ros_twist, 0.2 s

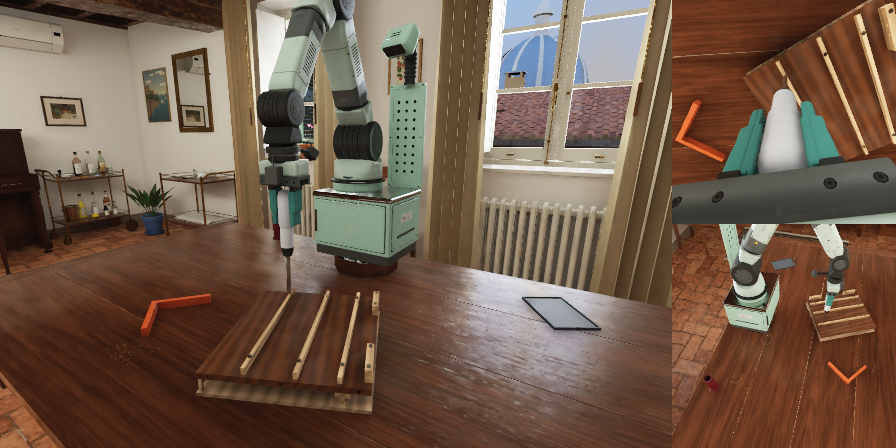R 367 16 228, -2 0 -100, -13 99 0, 34. Camera 928 534 406, -80 -55 -24, -57 82 -1

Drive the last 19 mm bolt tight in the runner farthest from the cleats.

twist: {linear: {x: 0.001, y: -0.003, z: -0.006}, angular: {x: 0.00, y: 0.00, z: 0.00}}
gripper: {position: 0.000}
